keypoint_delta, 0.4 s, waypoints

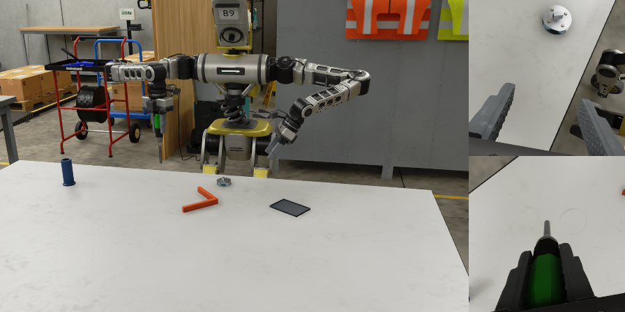R -283 481 1684, -1 100 0, 85 0 -53, 27. L 128 577 1675, -57 82 -4, -5 1 100, 66. Base. Camera 697, 0 33 94, 100 1 0

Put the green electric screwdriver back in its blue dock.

R408487500523499487476499512 L509485499518511503517511503 B500500500
